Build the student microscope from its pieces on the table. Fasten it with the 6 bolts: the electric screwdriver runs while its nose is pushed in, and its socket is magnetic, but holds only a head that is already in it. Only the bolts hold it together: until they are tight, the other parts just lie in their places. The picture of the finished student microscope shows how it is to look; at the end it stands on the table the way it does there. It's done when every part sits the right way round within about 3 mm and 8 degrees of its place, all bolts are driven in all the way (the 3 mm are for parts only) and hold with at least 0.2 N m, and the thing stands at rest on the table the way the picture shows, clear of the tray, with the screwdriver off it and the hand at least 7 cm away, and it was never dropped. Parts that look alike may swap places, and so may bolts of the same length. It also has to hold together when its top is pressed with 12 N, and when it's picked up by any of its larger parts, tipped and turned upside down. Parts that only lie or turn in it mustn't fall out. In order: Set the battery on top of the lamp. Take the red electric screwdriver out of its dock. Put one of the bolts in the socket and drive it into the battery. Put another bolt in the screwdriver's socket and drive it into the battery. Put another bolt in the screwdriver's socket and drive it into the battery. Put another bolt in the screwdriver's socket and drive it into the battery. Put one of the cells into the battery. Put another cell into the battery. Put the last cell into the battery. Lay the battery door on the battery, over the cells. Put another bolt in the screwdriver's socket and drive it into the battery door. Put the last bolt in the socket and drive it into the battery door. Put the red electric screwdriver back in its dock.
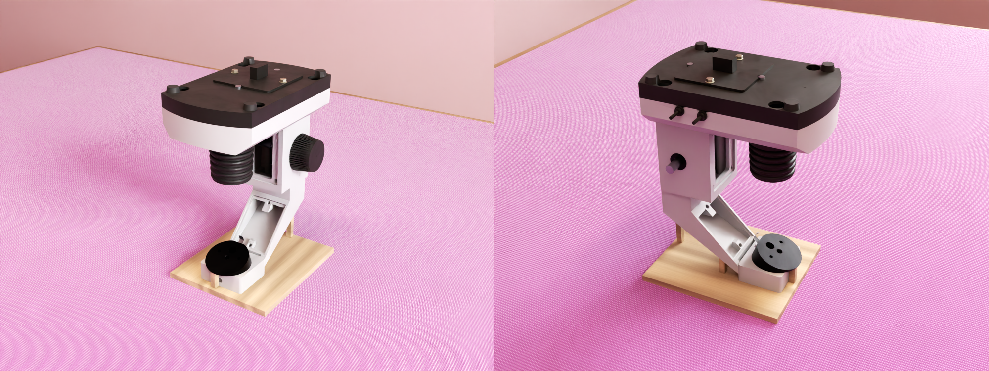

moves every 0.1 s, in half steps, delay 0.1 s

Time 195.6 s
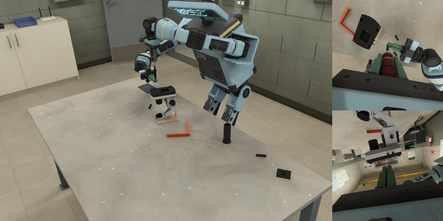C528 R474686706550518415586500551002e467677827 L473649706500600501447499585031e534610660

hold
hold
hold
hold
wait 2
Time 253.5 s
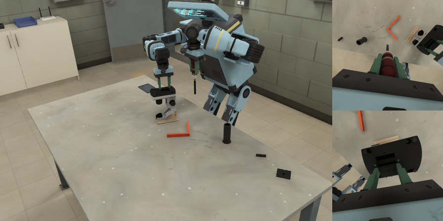C528 R487689683500600500403500478048e467639757 L529647636500600500447500585031e599617616

R500510500
R500510500499500499497
R500508500
R500500500500500500497
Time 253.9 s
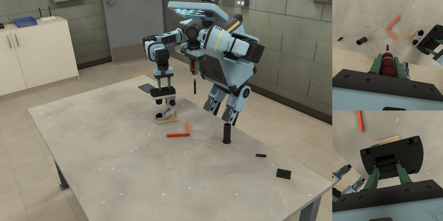C528 R487690683500600499403500478048e467640757 L529647636500600500447500585031e599617616

hold
hold
R500500500500500500497
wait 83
R501500501500500500515
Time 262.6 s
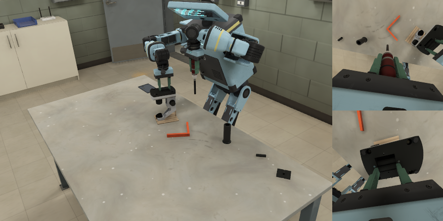C528 R487690683500600500403500478048e467640757 L529647636500600500447500585031e599617616

R501500501500500500509
hold
hold
hold
